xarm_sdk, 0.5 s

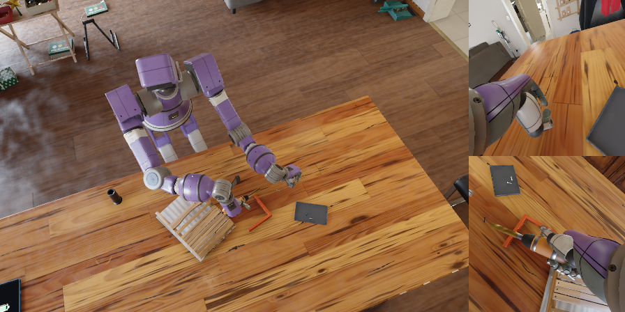R 536 35 870, -56 8 -83, 83 9 -55, 0, tips 66 96 78, 21 32 75, 5 28 62, -11 27 53. L 570 358 807, 19 8 -98, 41 -91 0, 1, tips 17 -35 106, 19 -59 108, 6 -44 74, -10 -40 66. Base. Camera 1217 -210 2397, -50 21 -84, 49 87 -7
right.set_servo_cartesian([535.8, 35.0, 869.9, -146.2, -6.9, 91.7])
right.set_gripper_position(0)
right.move_thumb(66.0, 95.7, 78.5)
right.move_index(21.3, 31.5, 75.0)
right.move_middle(5.1, 28.3, 61.9)
right.move_ring(-11.2, 27.2, 53.0)
left.set_servo_cartesian([570.3, 357.8, 806.7, 179.9, -12.0, 23.9])
left.set_gripper_position(9)
left.move_thumb(17.4, -35.2, 106.2)
left.move_index(18.6, -58.6, 107.9)
left.move_middle(6.1, -43.8, 74.1)
left.move_ring(-9.9, -40.0, 65.8)
base.move(0.0, 0.0, 0.0)

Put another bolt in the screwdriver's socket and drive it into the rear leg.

right.set_servo_cartesian([536.5, 36.2, 870.0, -146.4, -6.9, 91.7])
right.move_thumb(64.4, 95.5, 79.9)
right.move_index(20.9, 31.5, 69.4)
right.move_middle(5.7, 30.2, 59.1)
right.move_ring(-11.5, 29.7, 50.2)
left.set_servo_cartesian([570.9, 359.3, 805.5, 179.8, -11.9, 24.0])
left.move_thumb(17.1, -35.7, 106.6)
left.move_index(18.2, -57.7, 108.0)
left.move_middle(6.1, -44.0, 74.2)
left.move_ring(-9.9, -40.0, 65.9)
base.move(-7.4, -74.8, 2.9)
